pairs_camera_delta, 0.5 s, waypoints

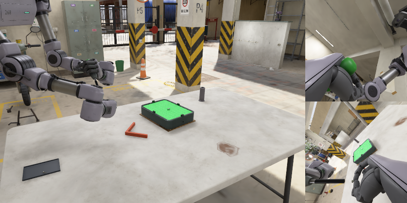R -233 1 1038, -51 -16 85, 84 11 53, 0, tips 16 40 108, 21 50 109, 5 44 65, -12 42 58, -28 39 53. L -355 -171 1046, -77 11 -63, -52 48 71, 0, tips 15 -22 123, 19 -28 114, 5 -43 76, -11 -39 74, -26 -36 72. Base. Camera 641, -1 -93 -37

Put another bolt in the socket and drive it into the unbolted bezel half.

R: position x=-4 y=-9 z=+3 rotation rx=-5.5 ry=+0.4 rz=-0.8 thumb thumb_x=+1 thumb_y=+2 thumb_z=-1 index index_x=+0 index_y=-3 index_z=-2 middle middle_x=+0 middle_y=+0 middle_z=+0 ring ring_x=+0 ring_y=+0 ring_z=+1 little little_x=+0 little_y=+0 little_z=+0 | L: position x=+0 y=-1 z=-1 thumb thumb_x=+5 thumb_y=-19 thumb_z=-3 index index_x=-1 index_y=+15 index_z=-13 middle middle_x=+0 middle_y=+0 middle_z=-3 ring ring_x=+0 ring_y=-2 ring_z=-8 little little_x=+0 little_y=-1 little_z=-13
